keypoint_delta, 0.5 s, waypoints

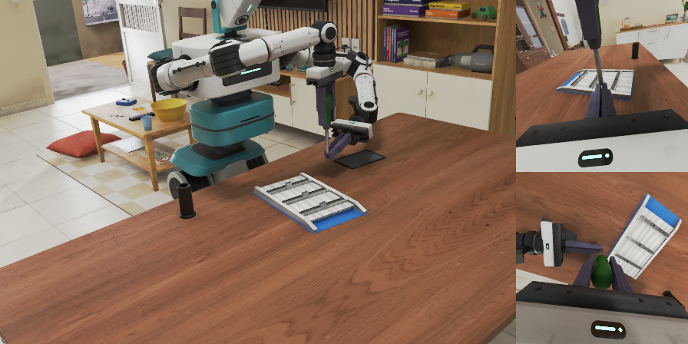R 168 522 1616, 1 100 -1, -62 0 -79, 35. L 176 638 1626, -60 24 -77, -79 0 62, 2. Base. Camera 722, -3 39 92, 100 7 0

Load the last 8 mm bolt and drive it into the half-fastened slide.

R501496500478501474520501529 L500499500503498497496498502 B500500500
